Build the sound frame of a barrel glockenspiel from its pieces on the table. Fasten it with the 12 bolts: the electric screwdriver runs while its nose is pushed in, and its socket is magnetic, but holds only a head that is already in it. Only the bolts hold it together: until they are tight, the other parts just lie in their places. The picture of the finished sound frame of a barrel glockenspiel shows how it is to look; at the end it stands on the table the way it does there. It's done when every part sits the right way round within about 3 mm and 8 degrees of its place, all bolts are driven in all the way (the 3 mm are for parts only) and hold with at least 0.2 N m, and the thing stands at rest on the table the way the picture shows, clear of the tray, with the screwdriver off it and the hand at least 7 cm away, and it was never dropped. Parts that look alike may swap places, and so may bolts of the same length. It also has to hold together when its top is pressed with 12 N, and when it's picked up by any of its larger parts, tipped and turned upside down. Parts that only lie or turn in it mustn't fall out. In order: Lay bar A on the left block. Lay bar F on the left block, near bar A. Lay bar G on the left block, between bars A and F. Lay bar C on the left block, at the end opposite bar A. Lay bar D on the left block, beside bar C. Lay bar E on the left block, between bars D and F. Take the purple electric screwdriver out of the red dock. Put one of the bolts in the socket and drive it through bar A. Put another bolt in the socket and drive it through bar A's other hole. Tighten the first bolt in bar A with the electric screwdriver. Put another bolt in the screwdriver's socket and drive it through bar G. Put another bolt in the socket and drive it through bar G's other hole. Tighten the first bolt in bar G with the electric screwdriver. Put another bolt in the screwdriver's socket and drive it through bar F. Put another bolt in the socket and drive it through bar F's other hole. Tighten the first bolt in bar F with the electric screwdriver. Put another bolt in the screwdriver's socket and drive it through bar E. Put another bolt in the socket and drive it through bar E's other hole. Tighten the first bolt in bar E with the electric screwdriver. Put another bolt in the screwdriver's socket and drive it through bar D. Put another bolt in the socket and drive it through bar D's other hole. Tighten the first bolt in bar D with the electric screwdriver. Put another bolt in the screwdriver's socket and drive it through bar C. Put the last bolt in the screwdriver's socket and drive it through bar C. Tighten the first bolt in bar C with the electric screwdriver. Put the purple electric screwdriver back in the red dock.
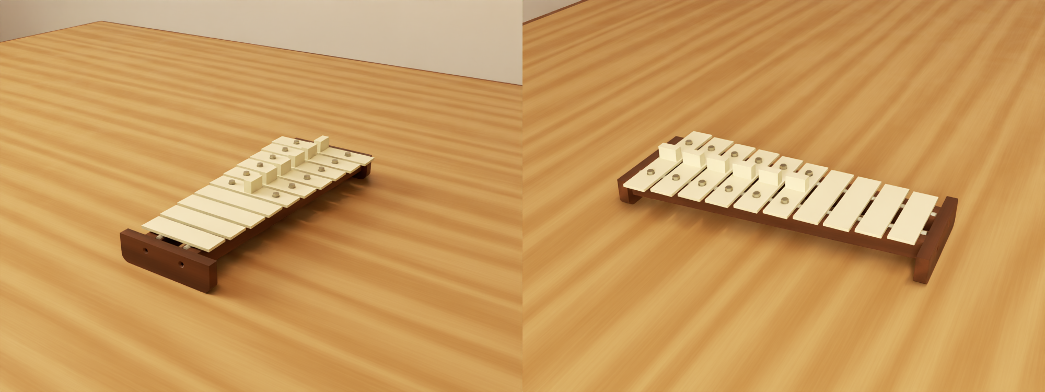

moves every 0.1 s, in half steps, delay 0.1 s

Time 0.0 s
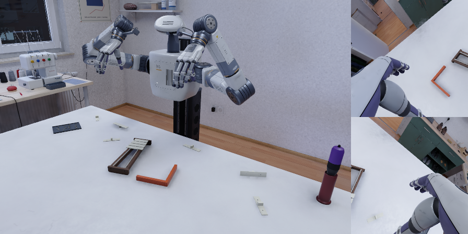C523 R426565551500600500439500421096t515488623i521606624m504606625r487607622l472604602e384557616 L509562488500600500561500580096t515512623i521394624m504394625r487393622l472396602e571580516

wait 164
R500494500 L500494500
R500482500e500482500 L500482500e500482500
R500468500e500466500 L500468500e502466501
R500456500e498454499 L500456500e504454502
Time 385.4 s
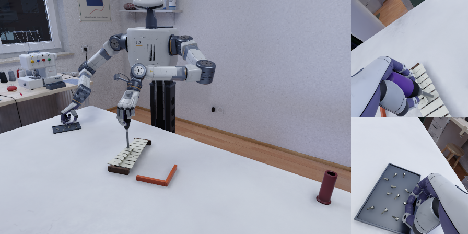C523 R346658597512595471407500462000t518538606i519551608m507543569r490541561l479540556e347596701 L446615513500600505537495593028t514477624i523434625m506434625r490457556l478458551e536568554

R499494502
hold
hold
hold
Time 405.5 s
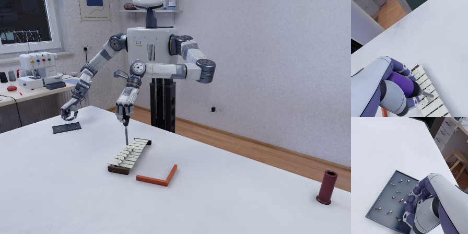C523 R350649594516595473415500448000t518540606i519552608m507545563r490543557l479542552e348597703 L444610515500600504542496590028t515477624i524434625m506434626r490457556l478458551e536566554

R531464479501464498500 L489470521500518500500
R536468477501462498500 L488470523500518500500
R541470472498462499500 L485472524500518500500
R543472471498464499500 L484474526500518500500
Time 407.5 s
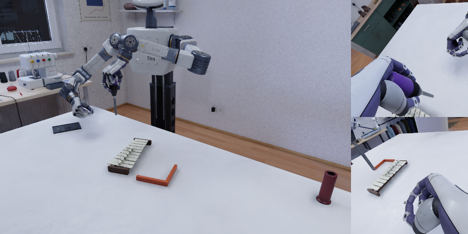C523 R395628567587550497497500400000t518540606i519552608m507545563r490543556l478542551e348603675 L427584544503600503589496545028t515477624i524434625m506434626r490457556l478458551e528556550

R547494477498500464500 L483480530499518502500
R547496477498500464500e540538478 L483480528499518502500
R545496478498500464500 L487482525500518500500
R544494480498500464500 L487484525500518500500e487488499
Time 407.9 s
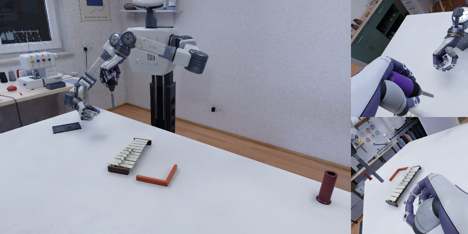C523 R405626562597525497497500400000t518540606i519552608m507545563r490543556l478542551e357611669 L424580550503600502594496533028t515477624i524434625m506434626r490457556l478458551e524554550

R545494483499500462500e552538481 L488484523500518500500
R547494483499502462500 L490486522500516500500
R542496484499502467500 L491490516500514500500
R537494486499500471500 L490488513500514500500
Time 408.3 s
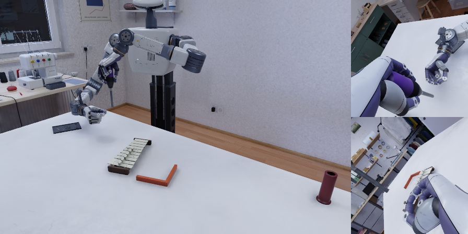C523 R415623558600498496496500400000t518540606i519552608m507545563r490543556l478542551e369619666 L421578554503600501598497521028t515477624i524434625m506434626r490457556l478458551e522554549

R530498491500500476500 L495494511502512501500
R524498495499500482500 L498498505500510500500
R521498498499500487500 L498500504500506500500e500494500
R516496498 L498500504500504500500
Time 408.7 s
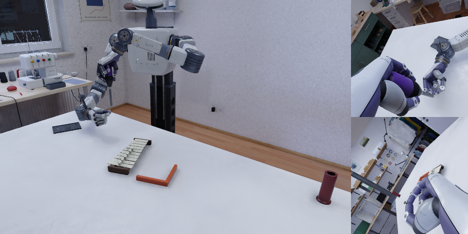C523 R420622557599484497497500400000t518540606i519552608m507545563r490543556l478542551e376623664 L420578556503600501599496513028t515477624i524434625m506434626r490457556l478458551e521553549

R512498499
R509500500500500500500
L498498499
hold
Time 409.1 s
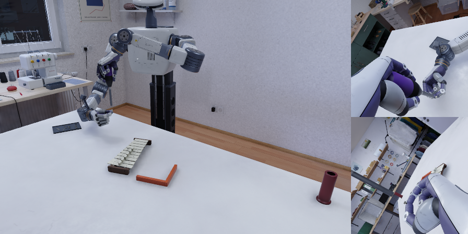C523 R422622556598483497497500400000t518540606i519552608m507545563r490543556l478542551e378623663 L420578556503600501599497513028t515477624i524434625m506434626r490457556l478458551e521553549

hold
hold
L501498503t502466487
hold
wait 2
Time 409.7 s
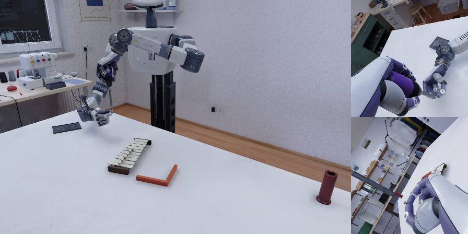C523 R422622556598483497497500400000t518540606i519552608m507545563r490543556l478542551e377623663 L420578556503600501599497513028t514477624i524434625m506434626r490457556l478458551e521553549

Lm500517493
hold
Lt503466487
Lm499516493
Li497517494
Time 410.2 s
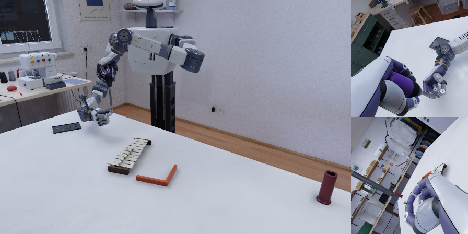C523 R422622556598483497497500400000t518540606i519552608m507545563r490543556l478542551e377623663 L420578556503600501599497513028t514477624i524435625m507434626r490457556l478458551e521553549

hold
hold
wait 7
Lt504466487
hold
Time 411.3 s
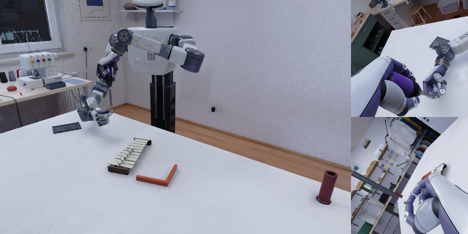C523 R422622556598483497497500400000t518540606i519552608m507545563r490543556l478542551e377623663 L420578556503600501599497513028t514477624i524434625m507434625r490457556l478458551e521553549

hold
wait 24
L500498500
L502504501
L503512503
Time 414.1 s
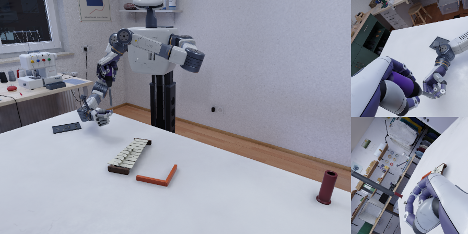C523 R422622557598483497497500400000t518540606i519552608m507545563r490543556l478542551e377623663 L420578556503600501599497513028t515477624i524434625m507434625r490457556l478458551e521553549

L503518503
L503520503
L503518503
L501514503
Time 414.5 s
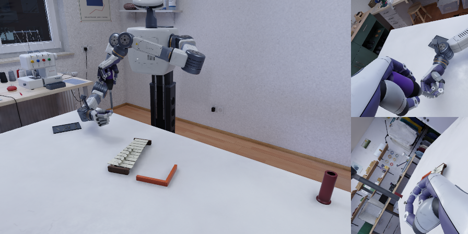C523 R422622556598483497497500400000t518540606i519552608m507545563r490543556l478542551e377623663 L420583557503600501599497513028t515477624i524434625m507434625r490457556l478458551e522556550

R500498500
L499502502
hold
hold
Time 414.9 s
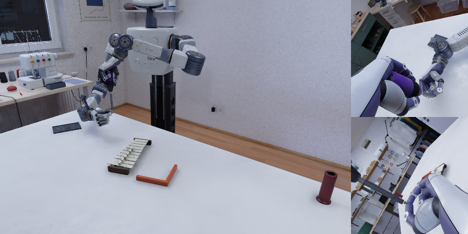C523 R422622556598483497497500400000t518540606i519552608m507545563r490543556l478542551e377623663 L420584557503600501599496513028t515477624i524434625m507434625r490457556l478458551e522557550

hold
Lt503466487
hold
hold
Lm499517493
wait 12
L500498500
hold
hold
L500500500
hold
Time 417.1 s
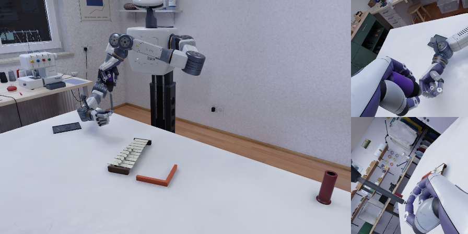C523 R422622556598483497497500400000t518540606i519552608m507545563r490543556l478542551e377623663 L420584557503600501599497513028t515477624i523434625m506434626r490457556l478458551e522557550

L500500500
hold
L501500498
hold
L500500500
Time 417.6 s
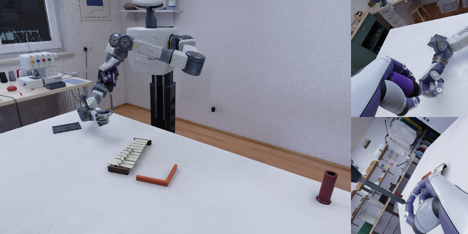C523 R422622556598483497497500400000t518540606i519552608m507545563r490543556l478542551e377623663 L420585557503600501599497513028t515477624i523434625m506434625r490457556l478458551e522557550

L500500500
L500498500
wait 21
Lt502466488
hold
L502498501
L504500502t502466487
L501500503
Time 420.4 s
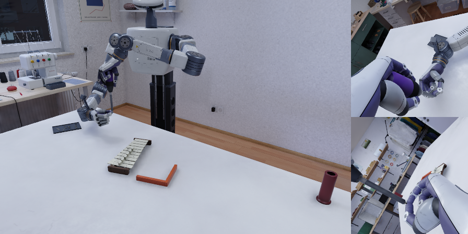C523 R422622556598483497497500400000t518540606i519552608m507545563r490543556l478542551e377623663 L420585557503600502599497513028t515477624i523434625m506434626r490457556l478458551e522557550

L500500504
L498500504500496500500
Rt503518488 L497500501500490500500i498516495
L496498498501488498500
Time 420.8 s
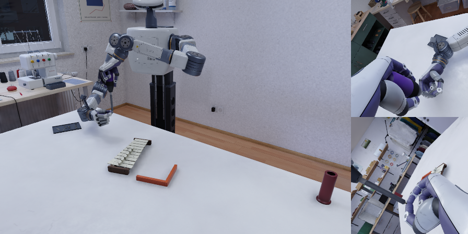C523 R422622556598483497497500400000t518540606i519552608m507545563r490543556l478542551e377623663 L420585557503600501599497515028t514477624i523435625m506434625r490457556l478458551e522557550

L499498497501486498500
L500498496500480500500
L502500496500476500500
L503500499498472499500t503466487
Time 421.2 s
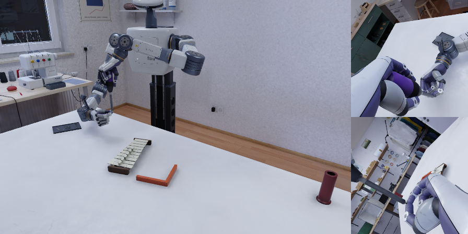C523 R422622556598483497497500400000t518540606i519552608m507545563r490543556l478542551e377623663 L420585556503600502596496528028t514477624i524435625m506434625r490457556l478458551e521556550

L504500502498468499500
L502498501500464500500
L502498501500464500500
L500498500498468499500
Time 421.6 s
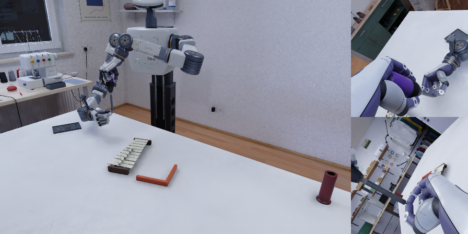C523 R422622556598483497497500400000t518540606i519552608m507545563r490543556l478542551e377623663 L421585556503600503586496550028t514477624i524434625m506434626r490457556l478458551e519556550

L499498502498474499500
L499498502498482499500
Ri504482486 L500498500498488499500
hold
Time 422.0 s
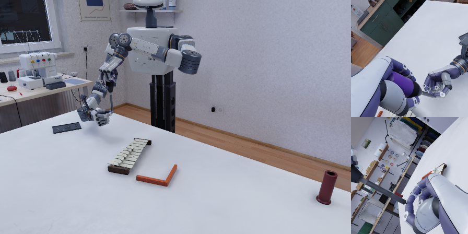C523 R422622556598483497497500400000t518541606i519553608m507545563r490543556l478542551e377623663 L420585557502600503576497564028t514477624i524434625m506434626r490457556l478458551e517555550

L502498501501498498500t503466487
hold
L500498500i497517494
Rt504518487
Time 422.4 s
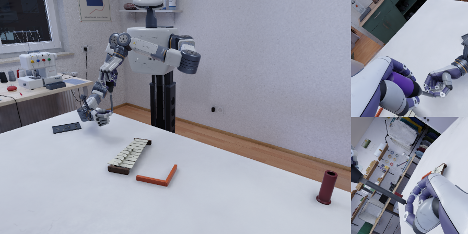C523 R422622556598483497497500400000t518541606i519552608m507545563r490543556l478542551e377623663 L421585556502600503575496566028t514477624i524434625m506434626r490457556l478458551e517555550

hold
Rt503514491i503486489
Rt502509495i502490493
Rt502507496i502492495
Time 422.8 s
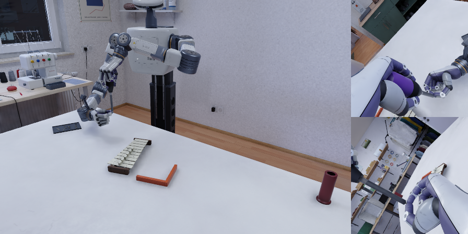C523 R422622556598483497497500400000t518540606i519552608m507545563r490543556l478542551e377623663 L420585556502600503575496566028t514477624i524434625m506434626r490457556l478458551e517555550

Rt501505497i501494496 Lt504466487
Rt501503498i500495496
R500502500t499502499i497498499m500500501l500500501
R500506500t500501500m500500502r500500501 Lt503466487
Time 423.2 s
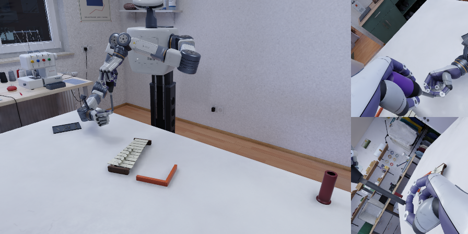C523 R422622556598483497497500400000t518541605i520551607m507545563r490543556l478542551e377623663 L421585556503600503575496566028t515477624i523435625m506434626r490457556l478458551e516555550

R502508501i500498499m500499503r500499503l501499502
R501510503i500498499m500499504r500499504l501499503
R499514502t501500500m500499504r500499504l501499503
R500514500m500500504r500499503l500499503
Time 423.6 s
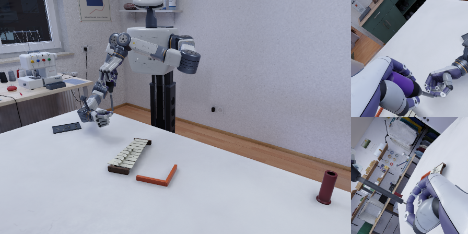C523 R422624557598483497497500400000t517541606i519551608m507544566r490542559l479541553e378623663 L421585556503600503575496566028t515477624i523435625m506434626r490457556l478458551e516555550

R500510500i500499499r500499502
R500506500m499500502r500499502l500499502
Rm499500502
hold
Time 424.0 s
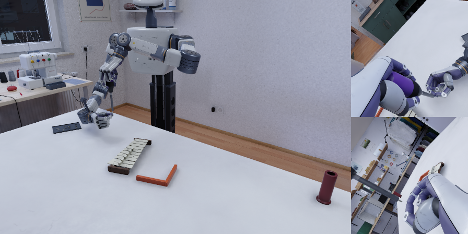C523 R422626556598483497497500400000t517540606i519552608m506544570r490540562l478540556e379623663 L421585556503600503575496566028t515477624i523435625m506434626r490457556l478458551e516555550

Rm500500502r500500501l500500501
hold
hold
Rr500500501
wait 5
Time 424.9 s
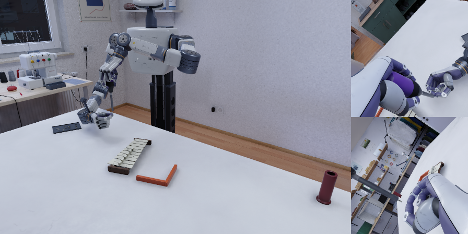C523 R422626556598483497497500400000t518540606i519552608m506543571r490540564l478539557e379623663 L421585556503600503575496566028t515477624i523435625m506434626r490457556l478458551e516555550

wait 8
Ri500498499m500500501l501500501
R477498503500500504500t501507497i502493496m500500499r500500499l501500500 L508496491499496502500
R450498504501500512500t501511494i502489493m500500497r500500497l500501498 L518496479499492502500
R451496507500500520500t502515491i502486490l500500498 L528502462500488500500
R467496510500500526500t503517488i501484488m500500497r500500497l500500498 L539508447500484500500e540500502
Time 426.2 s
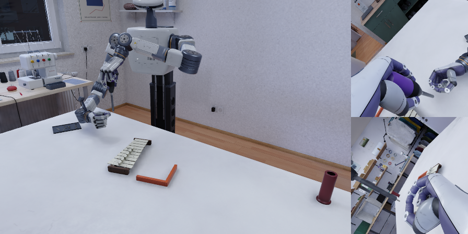C523 R416626557599489497497500400000t517542606i521550607m506543570r490540562l479540557e373621664 L423585553502600503573497569028t515477624i523435625m506434626r490457556l478458551e520555550

R475498513502500531500t504518488m500500497r500500497l500501498 L550516437500482500500
R470498518502500536500t504517489m500500497l501501498 L557522429500482500500
R465500520501500538500t504514491i503487490m500500497r500501497l501501498 L556526426500482500500
R463500521500500539500t504515491i503486490r500500498l500500498 L554526426500482500500
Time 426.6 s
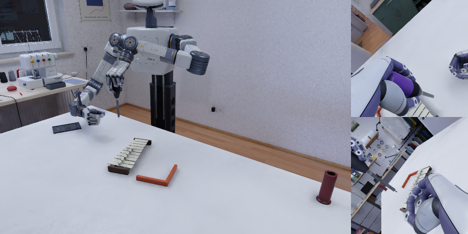C523 R409627560599513497497500400000t516542606i520550608m506543566r490540559l479541554e363615668 L434589539502600503563497578028t515477624i523435625m506434626r490457556l478458551e532558551

R458502521503500538500t503512493i502489492m500500499r500500499l500500499e440454522 L554530427500484500500e548506510
R455502522503500538500t503505497i501497497m500500502r500499504l500499502 L555532430500484500500
R455502524501500538500t502497500i499504500m500500507l500499506 L553536434498484499500
R452502525501500538500i499505500m500501508r500500507 L555540435498482499500
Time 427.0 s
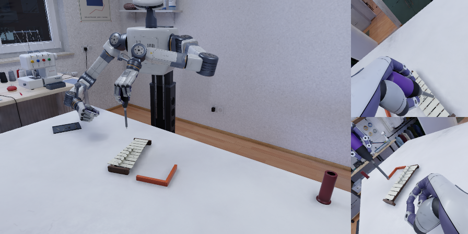C523 R400628565591540497496500400000t516542606i520551608m506543566r491540560l479540554e351605673 L445596524501600504553496585028t515477624i523435625m506434626r490457556l478458551e541560554

R454504526502506536500t501496501i499505500m500500503r499501504l500499504 L550540441500482500500
R453504527503512534500m500500502r499501503l500500502 L541538450500484500500
R455506528504516535500m500500502r500500502 L529532465497488501500
R455508528505518533500t500499500l500500501 L520530474498490499500
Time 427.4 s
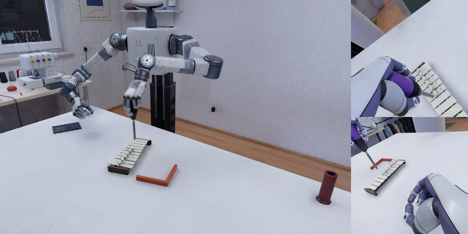C523 R389630570577563493490500400000t517538606i519556608m507543572r490541565l479539559e342595680 L455606512501600504542496591028t515477624i523435625m506434626r490457556l478458551e546563556

R457508527504520530500t500499500 L511522485500492500500
R455508528506522531500i500501500 L506516492500494500500
R455506528507522529500t500499500 L502508496
R453508527509522528500t500499500 Li498516495
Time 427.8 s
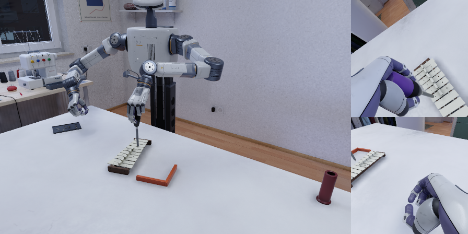C523 R379632575559580485475500403000t517537606i519557608m507544574r490540566l479539560e338586688 L458610509501600503537497593028t515477624i523435625m506434626r490457556l478458551e546565557

R454510526509524528500 L499500502
R454512526510526526500
R454512526511528525500 Lt502466487
R455514524512528523500t500499500
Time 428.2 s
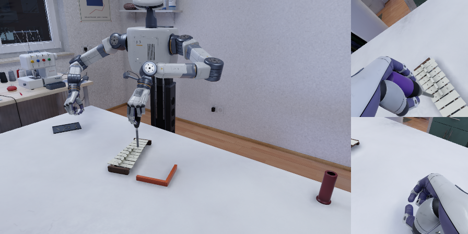C523 R368635581539590482457500410000t517537606i519558608m507544574r490540566l479539560e338584692 L458611509501600503537497593028t515477624i524435625m506434626r490457556l478458551e546565557

R449520526510530517500
R443524530507534510500 Lt503466487
R440526533503536503500
R442528533500538500500
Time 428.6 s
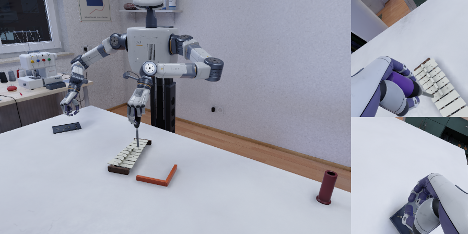C523 R356639586525595480437500422000t517536606i519558608m507544574r490540566l479539560e339584697 L458611509501600503537497593028t514477624i524435625m506434626r490457556l478458551e546565557

R445530531500538500500
R451532527500538500500
R460532522502534501500e514520508
R470532518502530501500
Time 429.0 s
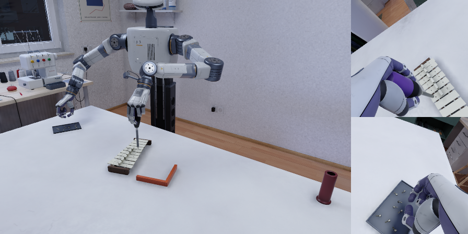C523 R344646592519595474418500443000t517536606i519558608m507544574r490540566l479539560e342587701 L458611509501600503537497593028t514477624i524435625m506434626r490457556l478458551e546565557

R482528512499524502500
R488524508499520502500
R491520505500512500500
R495518502500506500500
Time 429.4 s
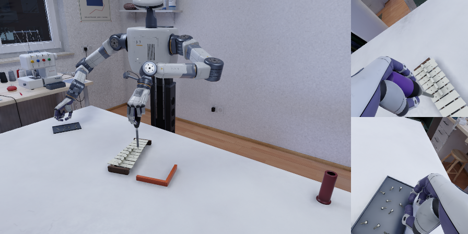C523 R340652594513595471409500458000t517536606i519558608m507544574r490540566l479539560e345592701 L458611509501600503537497593028t514477624i524435625m506434626r490457556l478458551e546565557

R497512501
R499508502
hold
R502500501
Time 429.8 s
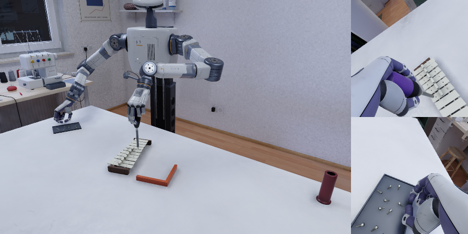C523 R339654595513595471409500459000t517536606i519558608m507544574r490540566l479539560e346594701 L458611509501600503537497593028t514477624i524435625m506434626r490457556l478458551e546565557

hold
hold
R500500500
hold
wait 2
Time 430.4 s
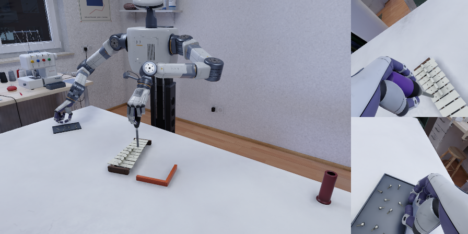C523 R339654594513595471409500459000t517536606i519558608m507544574r490540566l479539560e346594701 L458611509501600503537497593028t514477624i524435625m506434626r490457556l478458551e546565557

hold
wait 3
Lt504466487
hold
hold
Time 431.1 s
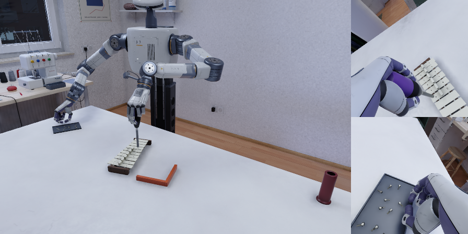C523 R339654594513595471409500459000t517536606i519558608m507544574r490540566l479539560e346594701 L458611509501600503537497593028t515477624i524435625m506434626r490457556l478458551e546565557

hold
Lt503466487
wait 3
L497502501e501494498
L497506503
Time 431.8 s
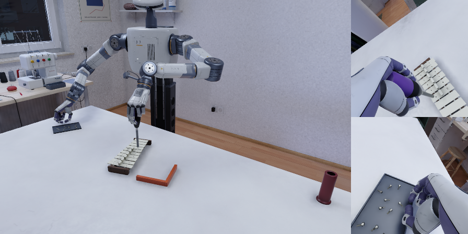C523 R339654594513595471409500459000t517536606i519558608m507544574r490540566l479539560e346594701 L457611509501600503537497593028t515477624i524435625m506434626r490457556l478458551e546565557

L497508503
L499508502
L501508503
L502506501
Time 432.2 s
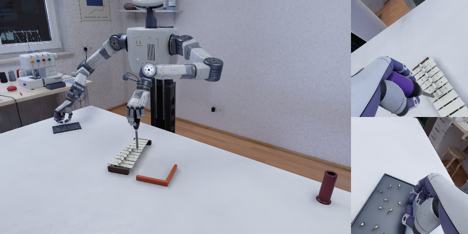C523 R339654594513595471409500459000t517536606i519558608m507544574r490540566l479539560e346594701 L457614509501600503537497593028t515477624i524435625m506434626r490457556l478458551e546566557

L500504500
hold
L499500502
hold
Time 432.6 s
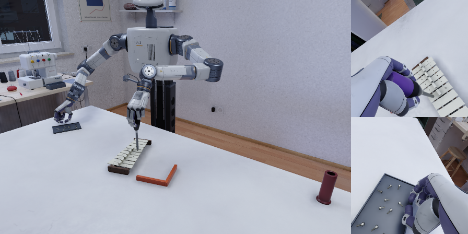C523 R339654594513595471409500459000t517536606i519558608m507544574r490540566l479539560e346594701 L457614509501600503537497593028t515477624i524435625m506434626r490457556l478458551e546566557

hold
L500498500
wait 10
L502498501
hold
hold
hold
hold
hold
hold
hold
hold
hold
L500498500
L500500500
hold
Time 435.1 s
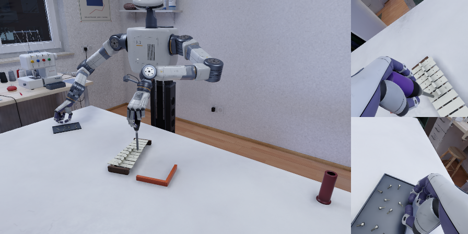C523 R339654594513595471409500459000t517536606i519558608m507544574r490540566l479539560e346594701 L457615509501600503537497593028t515477624i524435625m506434626r490457556l478458551e546566557

L500500500
L500500500
hold
L500500500
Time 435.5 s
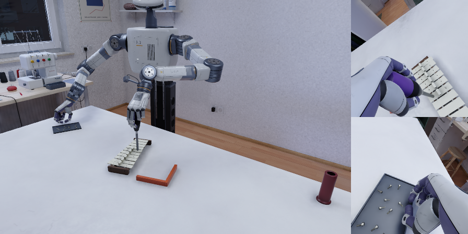C523 R339654594513595471409500459000t517536606i519558608m507544574r490540566l479539560e346594701 L457616509501600503537497593028t515477624i524435625m506434626r490457556l478458551e546566557

hold
L500500500
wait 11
L501500498
L500500496
hold
L499500497
